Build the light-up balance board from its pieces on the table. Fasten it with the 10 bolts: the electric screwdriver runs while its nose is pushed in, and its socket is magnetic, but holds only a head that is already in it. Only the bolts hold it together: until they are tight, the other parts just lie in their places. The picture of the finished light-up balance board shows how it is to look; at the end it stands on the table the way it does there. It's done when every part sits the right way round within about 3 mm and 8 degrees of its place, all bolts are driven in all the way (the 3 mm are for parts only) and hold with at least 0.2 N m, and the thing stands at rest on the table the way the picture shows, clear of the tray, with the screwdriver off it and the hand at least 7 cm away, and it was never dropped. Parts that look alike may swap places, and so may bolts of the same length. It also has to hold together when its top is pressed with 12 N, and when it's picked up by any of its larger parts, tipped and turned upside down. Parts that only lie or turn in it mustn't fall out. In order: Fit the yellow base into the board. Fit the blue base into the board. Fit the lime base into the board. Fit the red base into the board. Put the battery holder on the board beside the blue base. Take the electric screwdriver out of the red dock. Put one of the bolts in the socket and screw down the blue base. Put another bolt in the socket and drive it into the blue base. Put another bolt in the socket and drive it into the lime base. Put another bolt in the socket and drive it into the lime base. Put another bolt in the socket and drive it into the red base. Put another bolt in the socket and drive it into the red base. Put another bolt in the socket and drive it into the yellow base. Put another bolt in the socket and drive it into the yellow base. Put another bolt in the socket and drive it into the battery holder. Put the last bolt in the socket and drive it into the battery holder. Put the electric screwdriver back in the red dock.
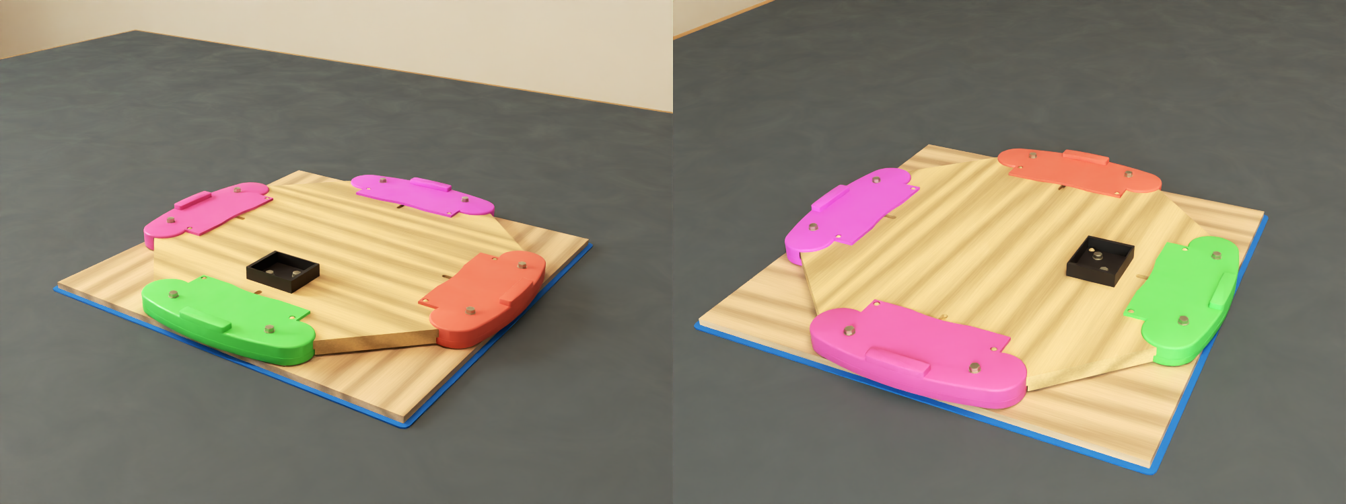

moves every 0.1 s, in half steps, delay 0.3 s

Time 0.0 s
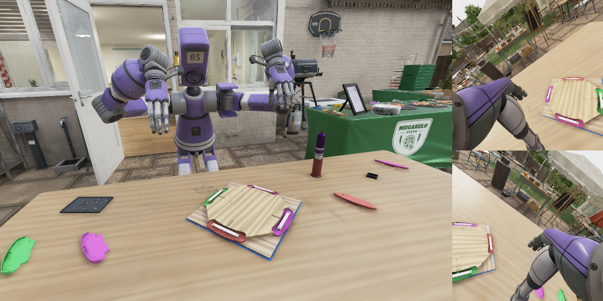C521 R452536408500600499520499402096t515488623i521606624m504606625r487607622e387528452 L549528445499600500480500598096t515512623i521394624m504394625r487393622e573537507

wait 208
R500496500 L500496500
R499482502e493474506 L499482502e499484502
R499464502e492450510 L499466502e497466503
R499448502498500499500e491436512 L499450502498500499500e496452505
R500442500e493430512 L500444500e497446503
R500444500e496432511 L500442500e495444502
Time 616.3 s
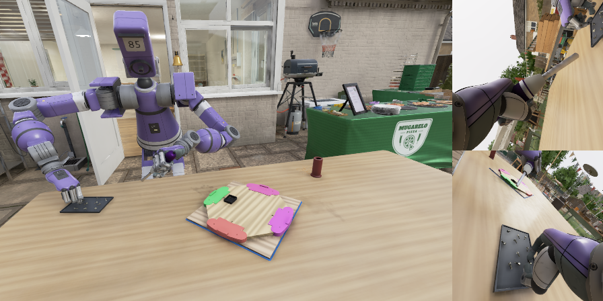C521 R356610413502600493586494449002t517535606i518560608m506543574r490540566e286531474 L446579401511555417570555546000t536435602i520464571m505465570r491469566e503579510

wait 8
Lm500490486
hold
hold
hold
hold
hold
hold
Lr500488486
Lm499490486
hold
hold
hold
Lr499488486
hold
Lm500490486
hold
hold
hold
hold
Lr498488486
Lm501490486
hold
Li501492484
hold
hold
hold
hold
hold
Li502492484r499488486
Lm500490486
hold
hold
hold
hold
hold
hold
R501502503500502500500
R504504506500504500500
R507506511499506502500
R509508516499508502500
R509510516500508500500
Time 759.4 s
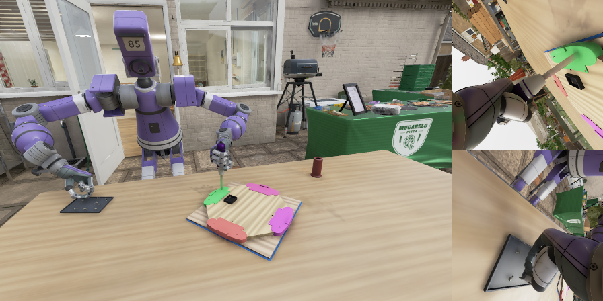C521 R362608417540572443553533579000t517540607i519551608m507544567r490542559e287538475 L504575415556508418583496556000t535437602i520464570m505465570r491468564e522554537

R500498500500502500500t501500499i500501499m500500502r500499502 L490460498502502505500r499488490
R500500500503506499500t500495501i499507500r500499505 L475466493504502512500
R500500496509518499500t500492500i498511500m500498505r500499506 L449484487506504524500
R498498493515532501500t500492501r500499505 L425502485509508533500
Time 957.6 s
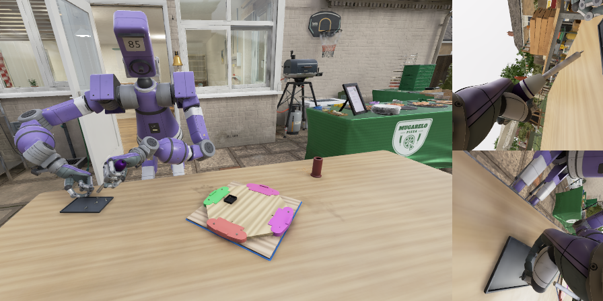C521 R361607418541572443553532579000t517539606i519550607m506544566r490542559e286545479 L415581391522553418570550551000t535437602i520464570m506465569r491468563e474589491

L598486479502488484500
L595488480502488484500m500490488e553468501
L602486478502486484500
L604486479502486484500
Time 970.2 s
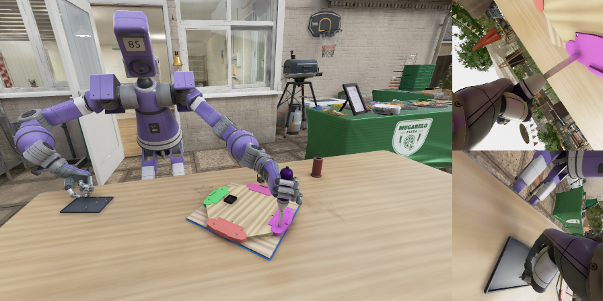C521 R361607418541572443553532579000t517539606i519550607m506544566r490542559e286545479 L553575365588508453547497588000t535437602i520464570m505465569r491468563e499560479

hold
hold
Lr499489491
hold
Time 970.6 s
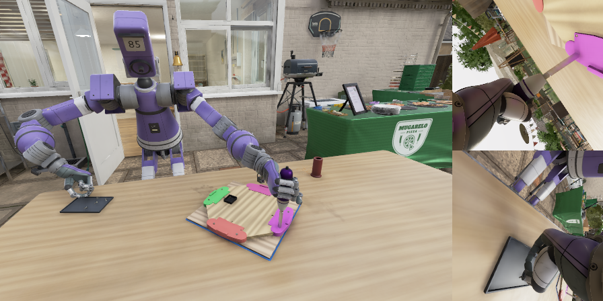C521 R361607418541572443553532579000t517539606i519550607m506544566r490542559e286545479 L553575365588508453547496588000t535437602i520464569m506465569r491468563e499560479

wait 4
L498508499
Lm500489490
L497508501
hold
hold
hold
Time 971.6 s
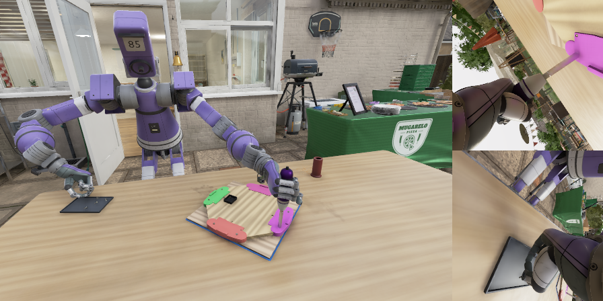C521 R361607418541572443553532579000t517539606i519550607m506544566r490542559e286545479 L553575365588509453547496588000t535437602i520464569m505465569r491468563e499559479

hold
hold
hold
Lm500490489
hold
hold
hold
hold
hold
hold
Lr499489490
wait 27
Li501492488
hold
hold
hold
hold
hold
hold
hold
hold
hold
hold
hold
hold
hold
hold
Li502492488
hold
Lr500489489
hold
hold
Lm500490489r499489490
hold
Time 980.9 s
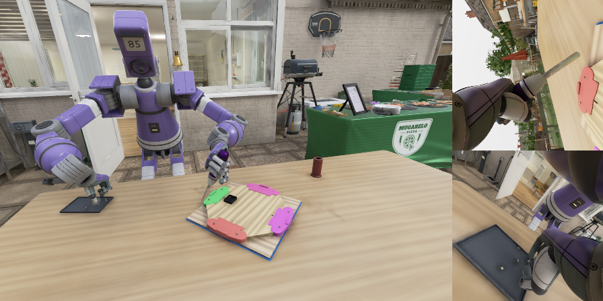C521 R378610418504600507489493599008t517531606i518564608m506544574r490540566e333549440 L500572384559538429568524570000t535436602i520464569m506465569r491468563e513563504

L405514537499518525500
L405516537499518525500
L404516539501518526500
L405514537502518524500
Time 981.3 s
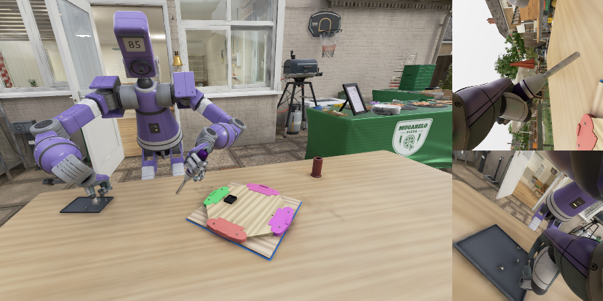C521 R378610418504600507489494599008t517531606i518564608m506544574r490540566e332548439 L477575391541547422570539560000t535436602i520464569m506465569r491468563e510570509

L411510533500516523500
L428506526499512519500
L448504519500510513500
L471502510502506507500m500490489
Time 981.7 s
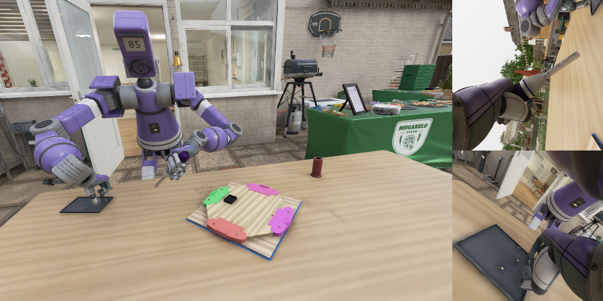C521 R378610418504600507489494599008t517531606i518564608m506544574r490540566e332548439 L457579399522552417569551551000t535436602i520464569m506465569r491468563e504578512

hold
hold
hold
hold
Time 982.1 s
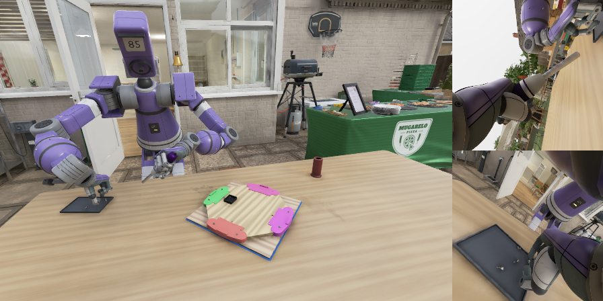C521 R378610418504600507489494599008t517531606i518564608m506544574r490540566e332548439 L447580402513553416568557546000t535436602i520464569m506465569r491468563e501581512

Lr498489491
hold
hold
Lr499489491
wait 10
Li500492488r500489491
Lm499489490
hold
hold
hold
Li501493488
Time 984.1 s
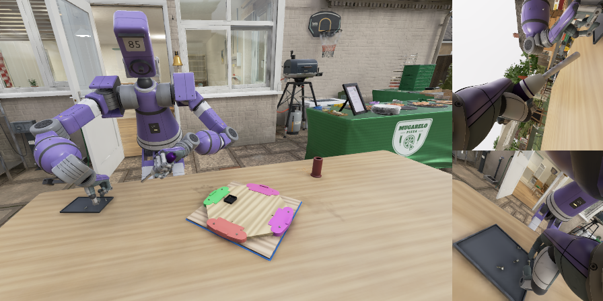C521 R378610418504600507489494599008t517531606i518564608m506544574r490540566e332548439 L447580402513553416568557546000t535436602i519463569m505465569r491468563e501581512

hold
Lm500490490
hold
hold
Li502493488
Lm500490489r499489490
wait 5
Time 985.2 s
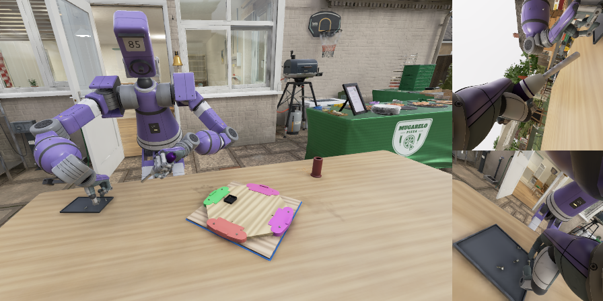C521 R378610418504600507489494599008t517531606i518564608m506544574r490540566e332549439 L447580402513553416568557546000t535436602i520464569m506465569r490468563e501581512

hold
hold
Li501492488
Lr498489491
Lm501489490
hold
hold
Lr499489491
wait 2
R498500499 Lm500489490
R494502500500502500500
R488504498500506500500
R482506497500510500500 Lm499490490
R477508498500512500500
R479510499500510500500 Li501493488
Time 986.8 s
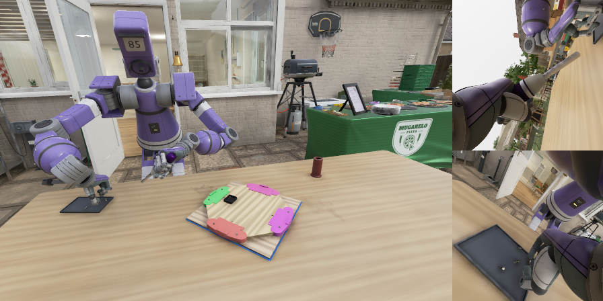C521 R377610418504600507490494599008t517531606i518564608m506544574r490540566e332549440 L447580402513553416568557546000t535436602i520463569m506465569r491468563e501581512

R487510500 Lm500490489
R496510499500502500500
R498508499 Lr500489491
hold
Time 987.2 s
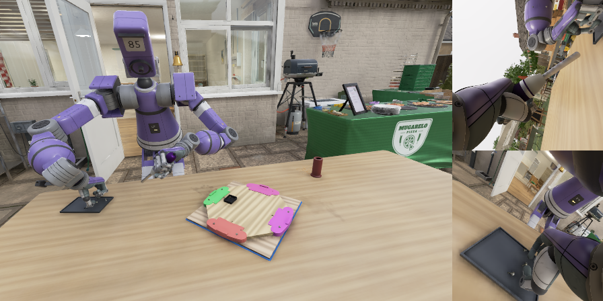C521 R373612417504600506498494600008t517531606i518564608m506544574r490540566e328549441 L447580402513553416568557546000t535436602i520464569m505465569r490468563e501581512

hold
R500500500
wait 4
Lr499489490
hold
hold
R500504500
hold
R502506501
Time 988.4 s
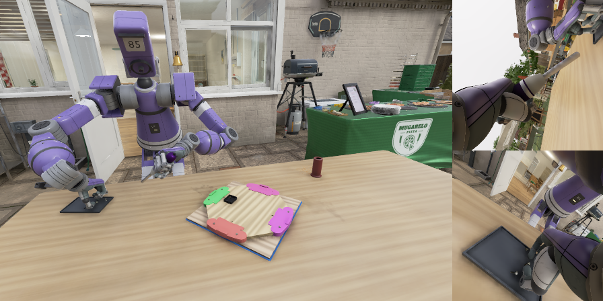C521 R373613417504600506498494600008t517531606i518564608m506544574r490540566e329550441 L447580402513553416568557546000t535436602i520464569m505465569r491468563e501581512

R502504501 Lm500489490r498489491
hold
Li500493487
hold
Rt500499501
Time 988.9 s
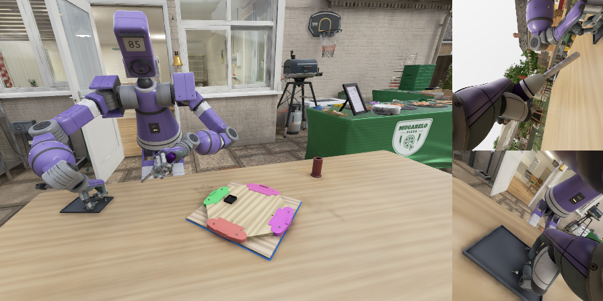C521 R373614417504600506498494600008t517531606i518564608m506544574r490540566e329550441 L447580402513553416568557546000t535436602i520464569m505465569r491468563e501581512

hold
Lr499489491
Re500524511 Li501493488
Rt500499502
hold
R499502502500500500500 Lr500489490
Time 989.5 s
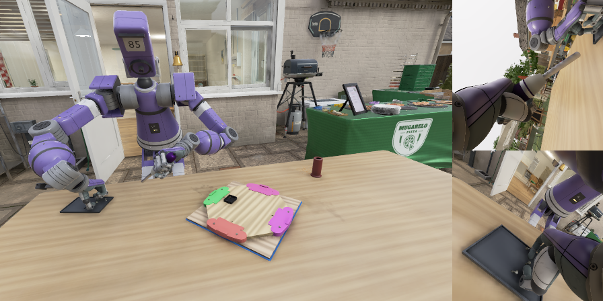C521 R373614417504600506498494600008t518531606i518564608m506544574r490540566e329552442 L447580402513553416568557546000t535436602i519464569m505465569r490468563e501581512

hold
Rt500499501
R500504500t500502500i500497500 Li501493488
Rt500505500i501495500
hold
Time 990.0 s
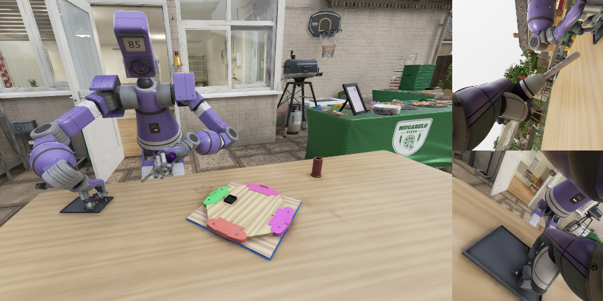C521 R373614417505600506498494600008t517530607i518564608m506544574r490540566e329553442 L447580402513553416568557546000t535436602i520464569m505465569r491468563e501581512

R501504503i500495500e499494497
Ri500495500
Ri500495500 Lr499489491
Rt500501500i500495500 Li502493488
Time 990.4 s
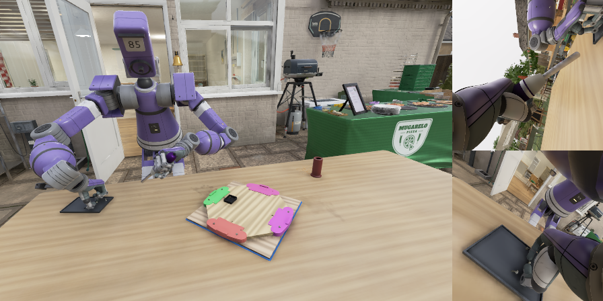C521 R373614417505600506498494600001t517535606i518559608m506544574r490540566e329553442 L447580402513553416568557546000t535436602i520464569m505465569r491468563e501581512

Rt500502500i501495500
Rt500503500
Rt500503500
Rt500501500i500500501
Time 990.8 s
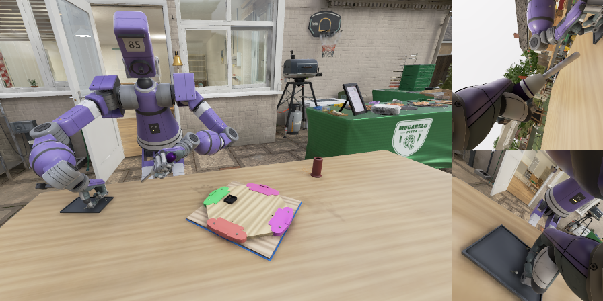C521 R373614417505600506498494600000t517537606i519553607m506544574r490540566e329552442 L447580402513553416568557546000t535436602i520464569m505465569r491468563e501581512

Ri500498499m500500499r500500499
Rt500501499m500500497r500500497 Li501493488
Rt500502499i500497499
Rm500500497r500500497
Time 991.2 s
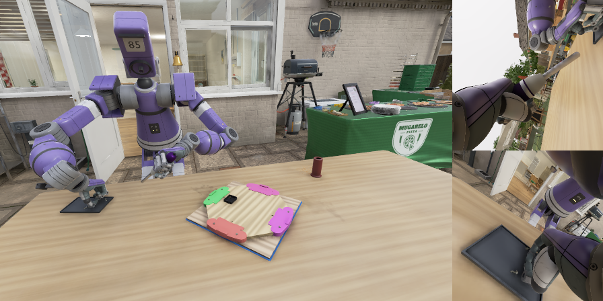C521 R373614417505600506498494600000t517538606i519552608m506544574r490540566e329552442 L447580402513553416568557546000t535436602i520464569m505465569r491468563e501581512

Rm500500497r500500497
Rm500500497
R500502500m500500497r500501498
R498500499m500500497r500501498
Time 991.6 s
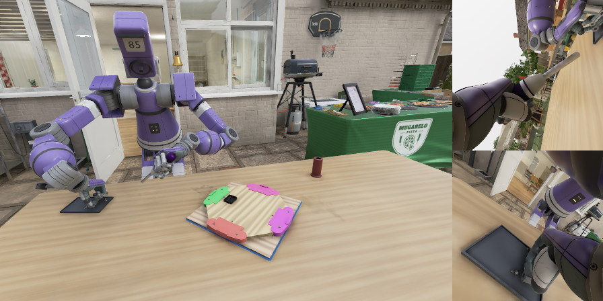C521 R373614417505600506498494600000t517538606i519551607m507544571r490540562e329552442 L447580402513553416568557546000t535436602i520464569m505465569r491468563e501581512

R498496499e498490499
R500494500r500501499 Lm500490489r498489491
Rt501503499i501497498
hold
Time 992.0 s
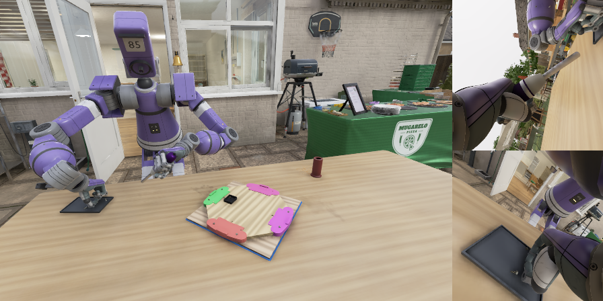C521 R373614417504600506498494600000t517538606i519551608m507544567r490541559e329552442 L447580402513553416568557546000t535436602i520464569m505465569r491468563e501581512

Li501492488
Lr499489491
hold
hold
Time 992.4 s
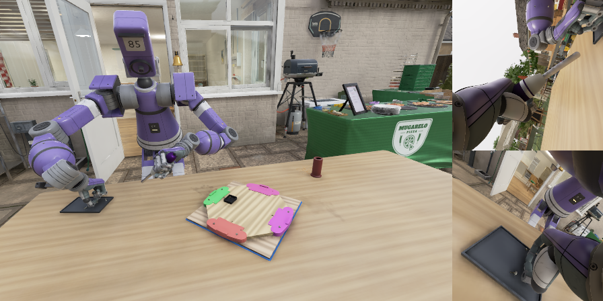C521 R373613417505600506498494600000t518538606i520551608m507544567r490542559e329551442 L447580402513553416568557546000t535436602i520464569m505465568r490468563e501581512

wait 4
Lm500489490
Lr500489491
R498498499 L492498499
R498492499498502499500 L480498497
R494486500492506493500 L458498493
R489482500486512486500 L434500488
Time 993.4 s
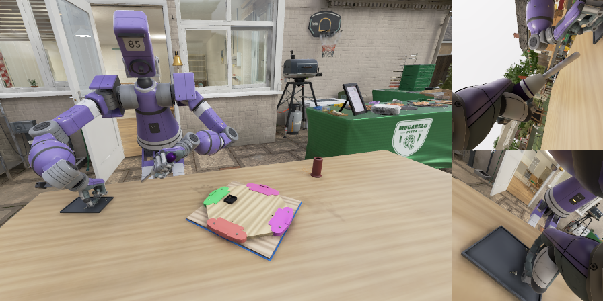C521 R373613417505600506498494600000t518538606i520551608m507544567r490542559e329551442 L447580402513553416568557546000t535436602i520464569m506465569r491468563e501581512

R480482501477520476500 L414498485
R475484504468528467500 L406496482r499489491
R473486505461532462500 L403496481
R473488503462532460500 L400498482502502501500
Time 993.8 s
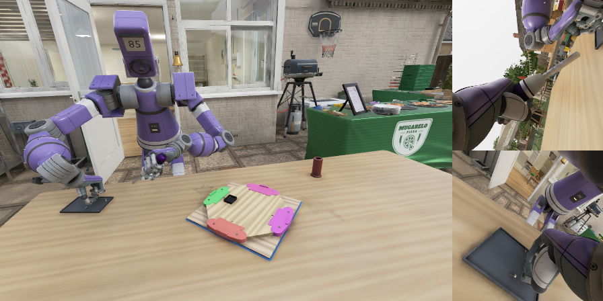C521 R371610417513599496506503600000t518538606i520551608m507544567r490542559e319549446 L435580399513553416568557546000t535436602i520464569m506465569r491468563e492586506

R476490502463532461500 L402498482e422516458
R476492502465532463500 L408500483
R478492502468528467500t500502499 L415504487
R482494502472522472500 L429510497
